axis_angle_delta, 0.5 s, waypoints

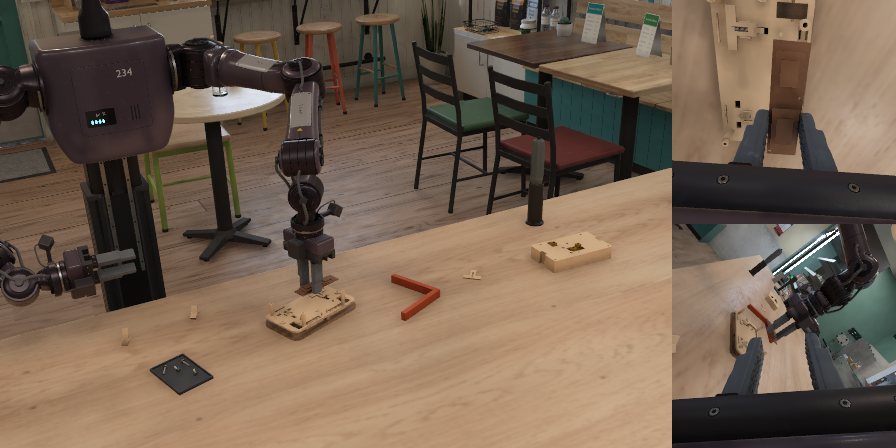R 475 -73 960, 0 100 0, 50 0 87, 38. L 574 276 857, 0 -2 -100, 95 32 0, 27. Base. Camera 1964 -264 1662, -84 37 -41, 42 90 -5

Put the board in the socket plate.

right position: 0.0 0.0 0.0; rotation: 0.49 -0.78 -0.38 0.1
left position: 0.2 0.4 -2.6; rotation: 0.63 0.05 0.77 2.1; gripper: 1.6
